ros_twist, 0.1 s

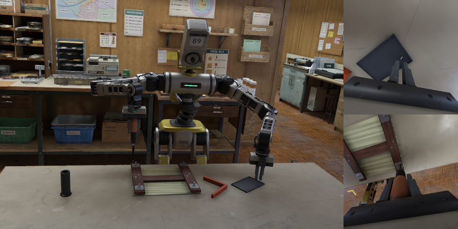R 360 -321 986, -1 1 -100, 0 -100 -1, 34. L 499 297 801, 0 0 -100, 28 96 0, 10. Base. Camera 1874 -374 1515, -95 15 -28, 14 99 6

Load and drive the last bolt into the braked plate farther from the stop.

right_twist: {linear: {x: 0.009, y: 0.004, z: -0.030}, angular: {x: 0.00, y: 0.00, z: 0.00}}
right_gripper: {position: 0.025}
left_twist: {linear: {x: 0.000, y: 0.000, z: -0.050}, angular: {x: 0.00, y: 0.00, z: 0.00}}
left_gripper: {position: 0.010}
cmd_vel: {linear: {x: 0.000, y: 0.000}, angular: {z: 0.00}}
